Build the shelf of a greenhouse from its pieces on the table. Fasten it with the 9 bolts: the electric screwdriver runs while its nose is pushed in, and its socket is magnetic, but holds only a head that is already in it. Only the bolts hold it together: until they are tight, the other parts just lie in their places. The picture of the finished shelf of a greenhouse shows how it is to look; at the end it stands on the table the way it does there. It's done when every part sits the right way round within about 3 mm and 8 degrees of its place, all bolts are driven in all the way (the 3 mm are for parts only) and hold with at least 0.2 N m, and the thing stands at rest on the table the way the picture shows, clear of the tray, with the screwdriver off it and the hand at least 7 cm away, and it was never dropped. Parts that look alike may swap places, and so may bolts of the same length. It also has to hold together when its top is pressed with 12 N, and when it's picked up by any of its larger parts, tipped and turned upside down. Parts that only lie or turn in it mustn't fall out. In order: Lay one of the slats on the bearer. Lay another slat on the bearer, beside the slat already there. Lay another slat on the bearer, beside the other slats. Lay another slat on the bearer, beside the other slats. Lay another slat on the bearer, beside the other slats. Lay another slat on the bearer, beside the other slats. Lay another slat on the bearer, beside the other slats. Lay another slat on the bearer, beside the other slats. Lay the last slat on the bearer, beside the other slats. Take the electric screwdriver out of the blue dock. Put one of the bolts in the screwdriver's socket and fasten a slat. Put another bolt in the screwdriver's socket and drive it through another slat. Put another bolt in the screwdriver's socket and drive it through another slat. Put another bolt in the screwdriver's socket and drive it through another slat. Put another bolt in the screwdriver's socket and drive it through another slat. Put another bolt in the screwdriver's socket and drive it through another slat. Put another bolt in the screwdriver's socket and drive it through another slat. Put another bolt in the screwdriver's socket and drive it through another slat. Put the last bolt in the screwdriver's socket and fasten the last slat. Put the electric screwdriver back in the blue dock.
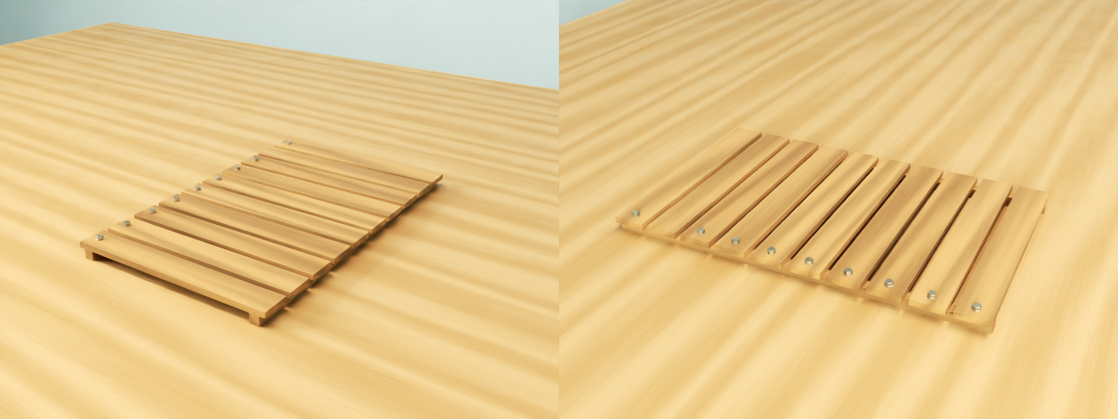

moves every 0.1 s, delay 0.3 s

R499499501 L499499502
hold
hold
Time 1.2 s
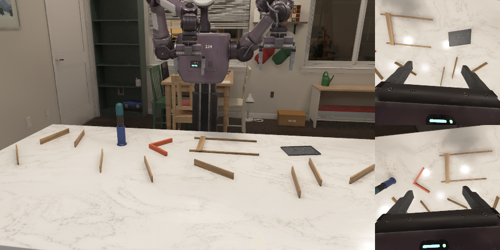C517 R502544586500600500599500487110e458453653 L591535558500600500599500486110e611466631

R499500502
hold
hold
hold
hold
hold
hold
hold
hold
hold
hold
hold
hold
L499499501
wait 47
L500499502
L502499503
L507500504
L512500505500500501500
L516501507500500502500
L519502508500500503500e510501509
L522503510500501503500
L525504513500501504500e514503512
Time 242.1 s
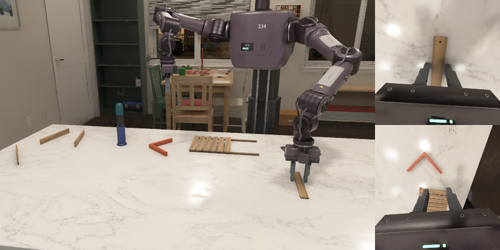C517 R477565586500600500491500600038e467477657 L602627492500600500598500481031e651525537

L501501501500500499495
hold
L501501501500500500500
hold
hold
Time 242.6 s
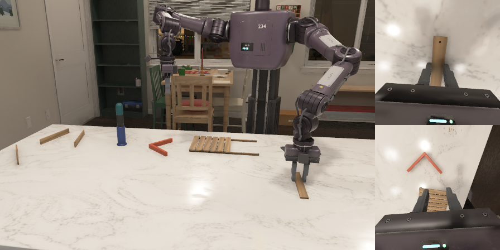C517 R477565585500600500491500600038e467477656 L602627492501600500598499481026e651525537

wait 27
L501500501
L501495501
L500488503500501500500
L497479506500506500500
L494475513500514499500
L488476522499525498500e502486496
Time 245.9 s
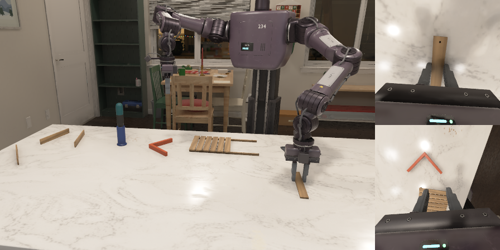C517 R477565585500600500491500600038e467477657 L602627492500600500598500481026e651524537

L483480530498534497500
L481487536498540497500
L480493537498544497500
L479496537498545498500
L478498537497545499500
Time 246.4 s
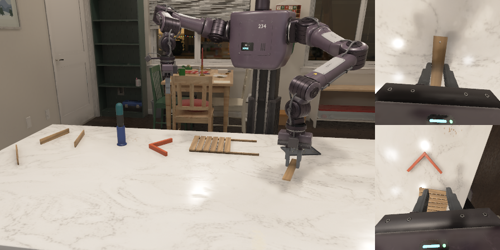C517 R477565585500600500491500600038e467477657 L597615501503600498585497448026e655518535

L477500538497545499500e487498497
L477500538496544500500
L478500538496544500500
L478499538497545501500
L478499538497545502500e487498498
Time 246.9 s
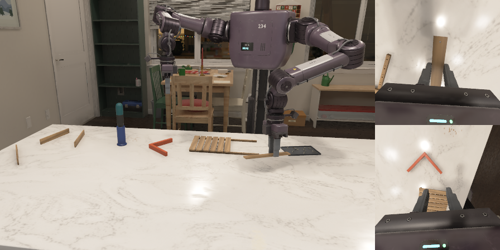C517 R477565585500600500491500600038e467477657 L585614519502600491525491403026e651517534

L477499538497544502500
L476499540498545503500
L476499541498545503500
L476499542498545504500
L478501540499543504500e479498499
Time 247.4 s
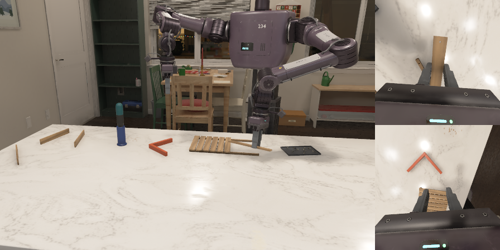C517 R477565585500600500491500600038e467477656 L571614541489599487437483424026e645517533

L481504537500539503500
L486506530500532503500
L492507519500520502500
L497508510500510501500
L499506504500504501500
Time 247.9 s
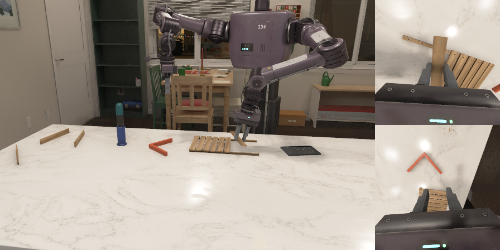C517 R477565586500600500491500600038e467478657 L558614561478597497403477488026e634517532

L501504501
L501501500500500500500
L501500500
hold
hold
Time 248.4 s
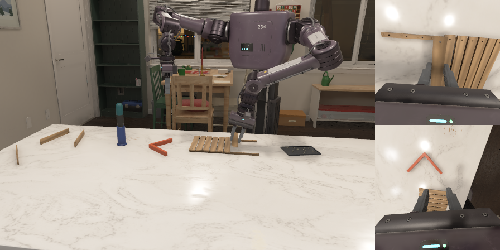C517 R477565585500600500491500600038e467478657 L554618568475597503404475514026e631519533

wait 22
L501501500
L502505500
L502509500501500500500
L502509499
L502507499
